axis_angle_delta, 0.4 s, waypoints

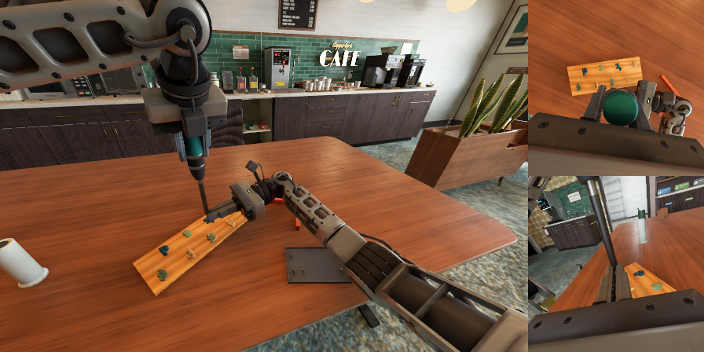R 485 50 120, -33 94 -9, 94 34 0, 3. L 484 60 286, 39 14 -91, 35 -94 0, 32. Base. Head -10 31. Camera 129 -16 429, 85 -15 -51, -18 -98 0

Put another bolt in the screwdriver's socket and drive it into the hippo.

right position: 0.0 0.0 0.2; rotation: 0.95 0.30 0.08 0.4; gripper: 0.4
left position: 0.0 0.0 -0.3; rotation: -0.02 0.92 -0.38 0.6; gripper: 2.3
base: 0.0 0.0 0.0
